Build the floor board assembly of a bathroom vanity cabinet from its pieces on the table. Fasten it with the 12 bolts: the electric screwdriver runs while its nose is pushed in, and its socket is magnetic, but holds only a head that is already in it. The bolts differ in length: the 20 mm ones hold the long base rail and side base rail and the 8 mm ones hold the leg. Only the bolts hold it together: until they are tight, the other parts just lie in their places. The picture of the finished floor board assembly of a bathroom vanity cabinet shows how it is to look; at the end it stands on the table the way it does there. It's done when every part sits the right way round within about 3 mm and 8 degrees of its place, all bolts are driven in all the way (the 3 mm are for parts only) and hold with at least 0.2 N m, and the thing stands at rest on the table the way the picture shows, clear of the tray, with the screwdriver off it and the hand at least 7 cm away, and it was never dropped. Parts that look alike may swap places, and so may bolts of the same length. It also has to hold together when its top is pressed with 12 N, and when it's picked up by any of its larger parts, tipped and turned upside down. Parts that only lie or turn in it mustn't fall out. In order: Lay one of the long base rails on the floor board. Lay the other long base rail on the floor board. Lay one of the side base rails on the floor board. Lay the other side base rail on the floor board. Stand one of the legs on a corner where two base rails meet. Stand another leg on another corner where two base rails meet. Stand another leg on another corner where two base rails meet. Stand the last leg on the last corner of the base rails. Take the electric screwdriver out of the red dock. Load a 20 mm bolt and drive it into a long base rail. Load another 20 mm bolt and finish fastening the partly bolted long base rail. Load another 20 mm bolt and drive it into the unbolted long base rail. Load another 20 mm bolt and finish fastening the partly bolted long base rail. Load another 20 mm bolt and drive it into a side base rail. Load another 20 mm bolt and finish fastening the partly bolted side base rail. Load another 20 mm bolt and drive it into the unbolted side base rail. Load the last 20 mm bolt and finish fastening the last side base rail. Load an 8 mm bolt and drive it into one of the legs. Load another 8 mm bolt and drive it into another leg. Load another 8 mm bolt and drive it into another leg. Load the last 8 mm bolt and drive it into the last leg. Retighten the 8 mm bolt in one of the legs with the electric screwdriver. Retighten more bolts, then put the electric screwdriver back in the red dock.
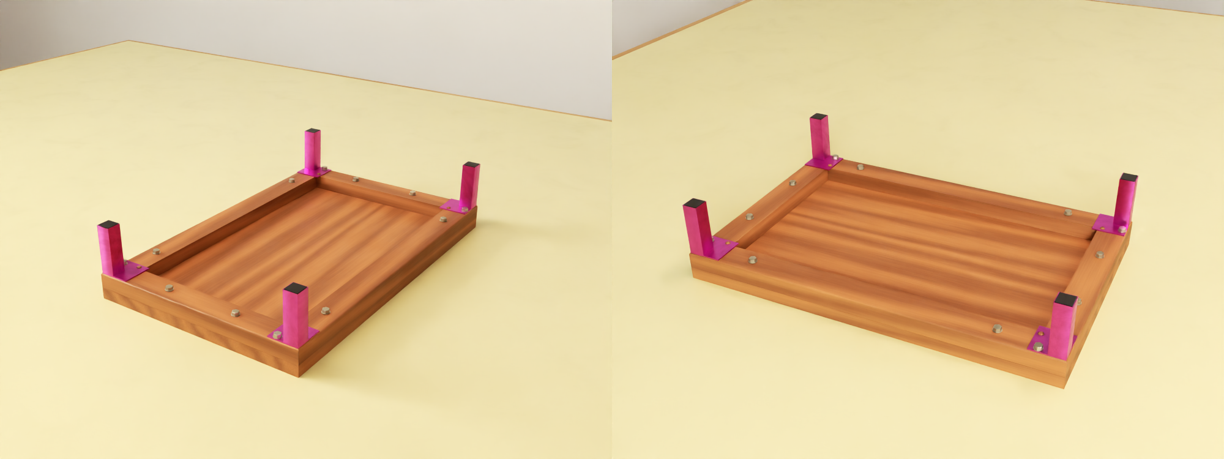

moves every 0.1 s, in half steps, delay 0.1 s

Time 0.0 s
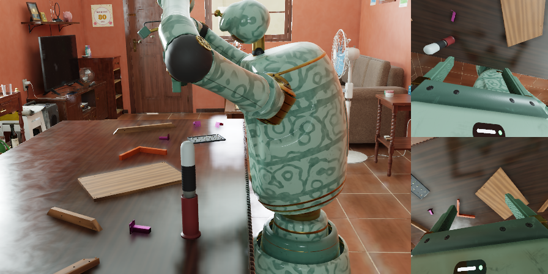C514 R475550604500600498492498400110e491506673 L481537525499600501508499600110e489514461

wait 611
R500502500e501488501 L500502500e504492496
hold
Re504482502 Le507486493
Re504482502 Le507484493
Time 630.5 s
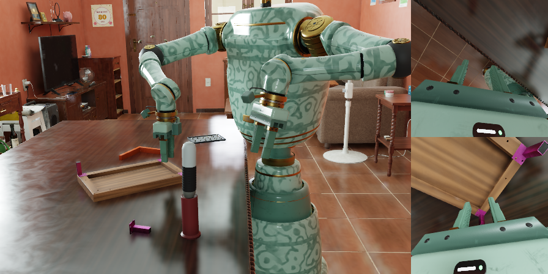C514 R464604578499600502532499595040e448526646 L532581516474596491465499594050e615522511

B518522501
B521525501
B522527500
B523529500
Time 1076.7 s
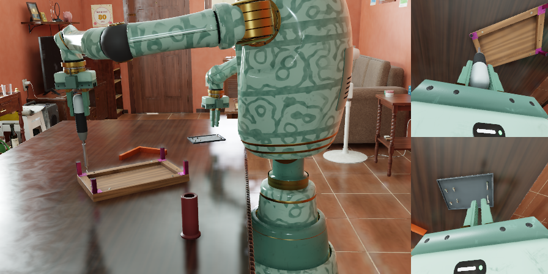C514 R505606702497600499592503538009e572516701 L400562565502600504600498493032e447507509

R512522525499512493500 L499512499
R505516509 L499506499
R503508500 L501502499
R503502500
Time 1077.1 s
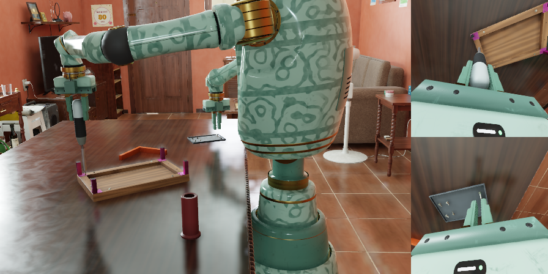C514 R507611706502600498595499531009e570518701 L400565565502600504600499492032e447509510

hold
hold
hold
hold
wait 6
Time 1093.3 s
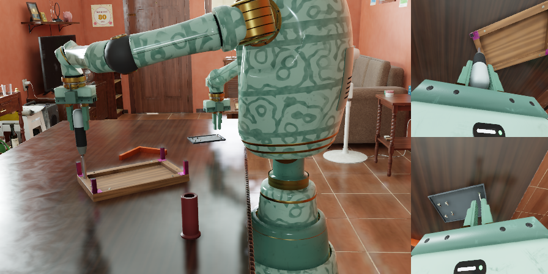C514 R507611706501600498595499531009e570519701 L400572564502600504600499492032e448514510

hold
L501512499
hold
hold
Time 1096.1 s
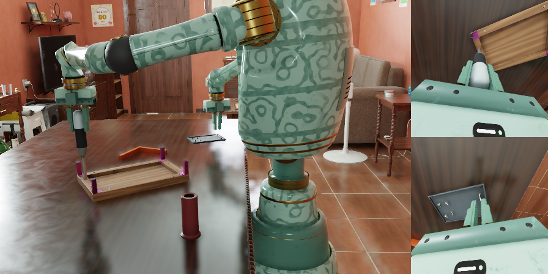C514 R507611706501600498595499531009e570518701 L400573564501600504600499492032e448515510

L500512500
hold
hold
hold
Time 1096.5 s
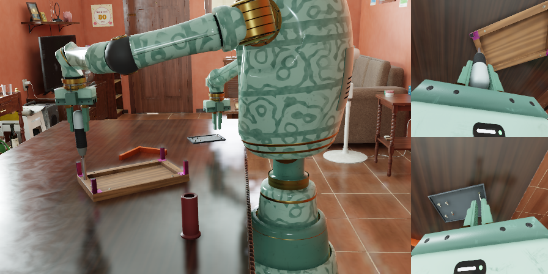C514 R507611706501600498595499531009e570518701 L400573564502600504600499492032e448515510

hold
L501510499
hold
L501512499
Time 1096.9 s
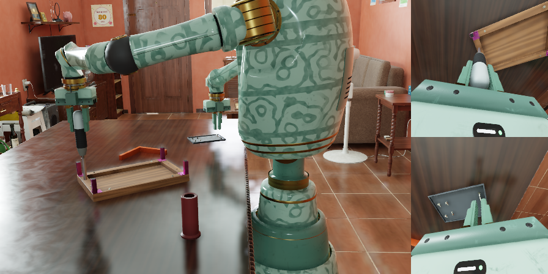C514 R507611706501600498595499531009e570518701 L400573564501600504600499493032e448515510

hold
hold
hold
hold
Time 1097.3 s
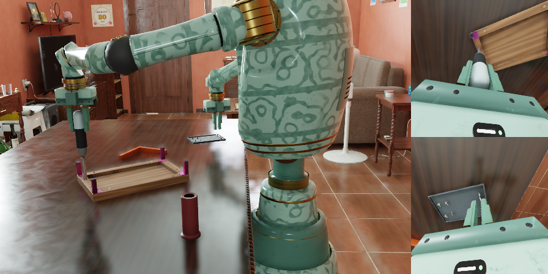C514 R507611706501600498595499531009e570518701 L400573564501600504600499492032e448515510

hold
hold
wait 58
R497506500
R497514500500502500500
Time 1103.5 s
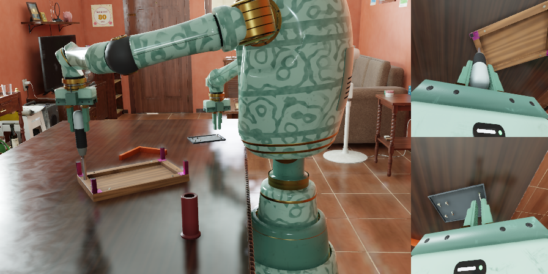C514 R507611706501600498595499531009e570518701 L400573564501600504600499492032e448515510

R500524500
R501532499500502500500
R500530497
R499522499500502500500
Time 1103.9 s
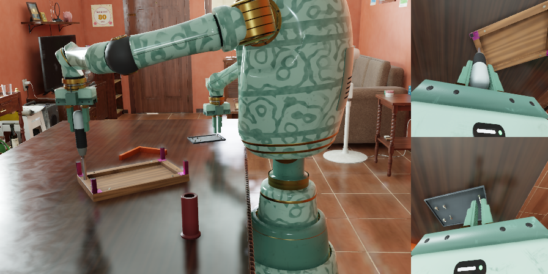C514 R507616706502600498595499530009e568521700 L400573564501600504600499492032e448515510

R500514500
R501508499
R500504500
hold
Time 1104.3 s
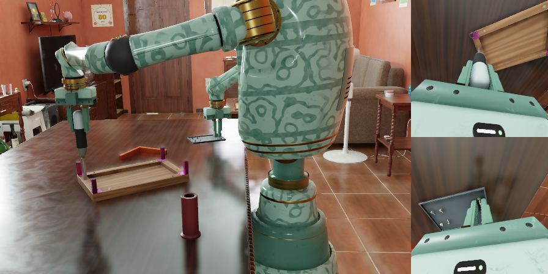C514 R507619706501600498596499529009e567523700 L400573564501600504600499492032e448515510

hold
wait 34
R500502500500500500491
hold
hold
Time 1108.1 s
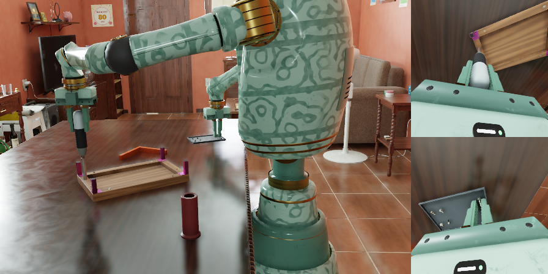C514 R507619706501600498596499529002e567523700 L400573564501600504600499492032e448515510

hold
hold
hold
R500502500
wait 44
R500500500
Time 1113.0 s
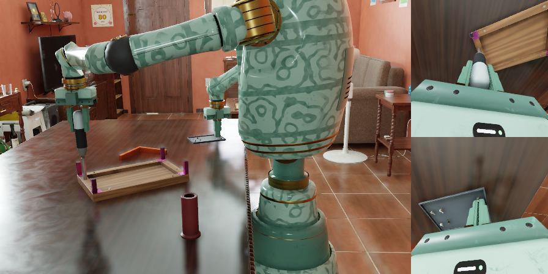C514 R507619706501600498596499529002e567523700 L400573564501600504600499492032e448515510

R500490500
R497474497
R491456487501496501500
R483446472504492504500
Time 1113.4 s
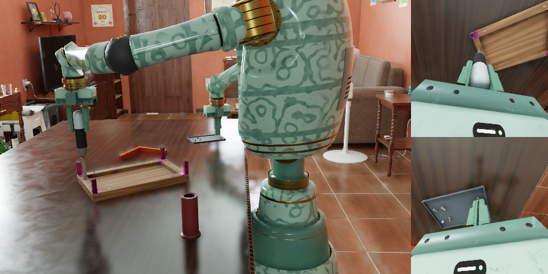C514 R507616705501600498596500529002e568522700 L400573564501600504600499492032e448515510

R472446455507486507500
R465450438507480510500
R458452427508476512500
R455454422506476513500
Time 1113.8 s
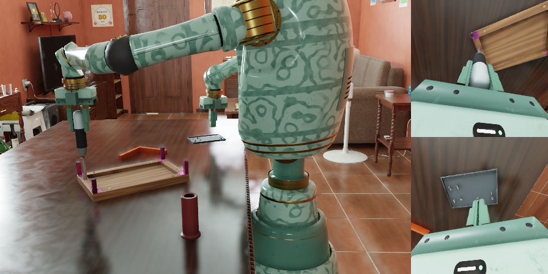C514 R501604695495600503591504541002e570518701 L400573564501600504600499492032e448515510

R457454420508476515500
R460458420509474513500
R458468422509474513500
R454478420508474515500
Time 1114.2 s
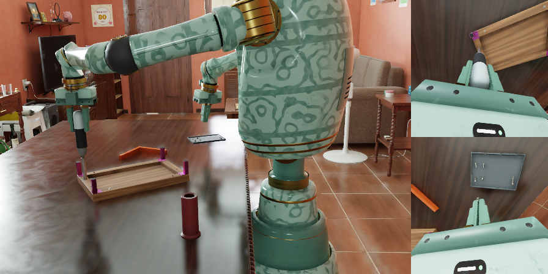C514 R492595677483598508581509558002e567518701 L400573564501600504600499492032e448515510

R451490417509474516500e451522488
R451496417509474516500
R451498417509472516500
R451500417511472515500
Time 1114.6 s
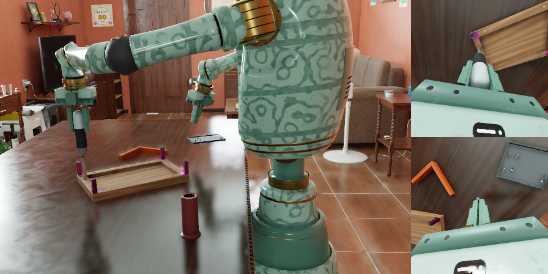C514 R482592660470595510566513574002e556523698 L400573564501600504600499492032e448515510

R451502417509472516500
R453502416509472516500
R454500417509474516500
R453498416511474517500
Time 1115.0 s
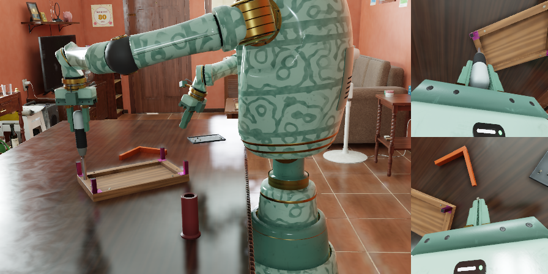C514 R471593642458590510548513587002e544531692 L400573564501600504600499492032e448515510

R453498416511472517500
R453500416511472515500
R453506416511472515500
R451514414509472516500
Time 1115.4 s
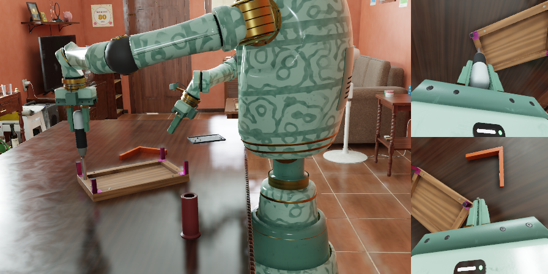C514 R461593623446584507527510596002e533538682 L400573564501600504600499492032e448515510

R453520413509472516500
R456526413509472516500
R456528416509474516500
R460528420508474515500 L501510499
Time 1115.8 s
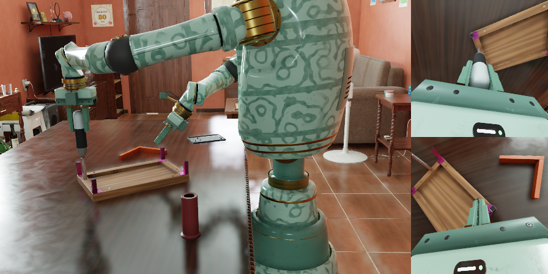C514 R451598604436576501506504600002e522543669 L400573564501600504600499492032e448515510

R468534435507478510500 L501502499
R479540457504486507500 L501498499
R490546480501494504500 L501500499
R499550496
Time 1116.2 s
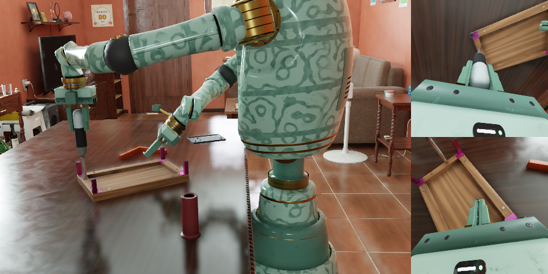C514 R444605592430572495493500600002e517546657 L400573564502600504600499492032e448515510

R501546501
R503538503500498500500 L501506499
R501526501 L501512499
R501514501500500500500 L501516499
